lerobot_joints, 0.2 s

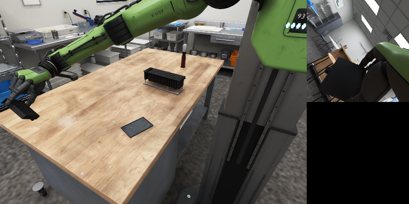R joints -14 68 31 73 41, 374 -678 314, 74 -8 -66, 61 49 62, 48, tips 16 5 124, 15 91 126, 6 45 63, -10 43 56. Torso joints 852. Base. Camera 558 -85 606, -73 -42 -54, -49 87 0
{"j1.pos": -14.1, "j2.pos": 68.4, "j3.pos": 31.1, "j4.pos": 73.0, "j5.pos": 41.1, "grip.pos": 50, "thumb_x.pos": 15.6, "thumb_y.pos": 4.5, "thumb_z.pos": 124.5, "index_x.pos": 15.3, "index_y.pos": 91.0, "index_z.pos": 125.8, "middle_x.pos": 6.4, "middle_y.pos": 44.7, "middle_z.pos": 63.3, "ring_x.pos": -10.4, "ring_y.pos": 43.2, "ring_z.pos": 55.7, "t1.pos": 852.4, "forward.pos": 0.0, "left.pos": 0.0, "turn_left.pos": 0.0}

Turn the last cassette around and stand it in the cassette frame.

{"j1.pos": -14.0, "j2.pos": 68.3, "j3.pos": 29.9, "j4.pos": 73.7, "j5.pos": 40.6, "grip.pos": 35, "thumb_x.pos": 17.6, "thumb_y.pos": 34.6, "thumb_z.pos": 120.8, "index_x.pos": 17.1, "index_y.pos": 62.3, "index_z.pos": 123.9, "middle_x.pos": 6.4, "middle_y.pos": 44.7, "middle_z.pos": 63.2, "ring_x.pos": -10.7, "ring_y.pos": 42.4, "ring_z.pos": 56.4, "t1.pos": 852.4, "forward.pos": -42.6, "left.pos": 0.0, "turn_left.pos": -0.2}
